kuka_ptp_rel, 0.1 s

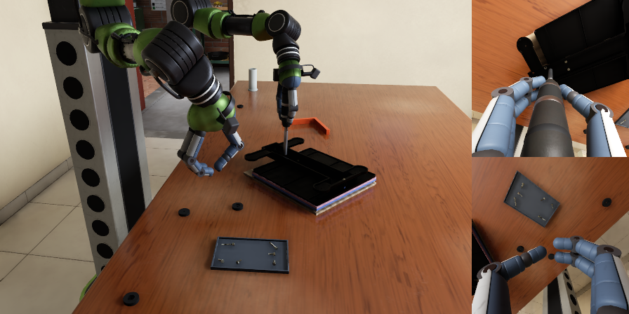R joints 41 -8 104 37 -94 93, 372 -392 172, -2 -5 -100, -65 -76 5, 9, tips 0 -14 130, 12 13 131, -12 13 131. L joints -24 -2 93 28 -63 132, 451 10 152, 0 1 -100, 42 -91 -1, 20, tips 0 20 145, 12 -16 146, -12 -18 146. Torso joints 798. Base. Camera 600 -1011 511, -25 87 -42, 96 27 -2

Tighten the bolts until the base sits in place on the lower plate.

R: GRIP(9.5)
L: GRIP(5.2)
